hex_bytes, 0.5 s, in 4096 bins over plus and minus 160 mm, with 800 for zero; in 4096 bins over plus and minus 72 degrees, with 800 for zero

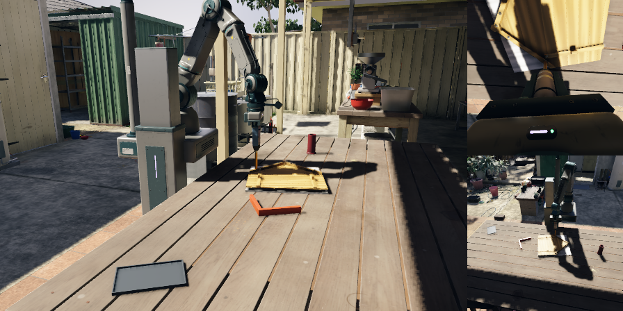R 86 309 1384, 1 100 0, -20 0 -98, 32. Base. Camera 451, 0 25 97, 100 1 0

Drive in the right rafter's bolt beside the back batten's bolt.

800800800800800800CC6800800800
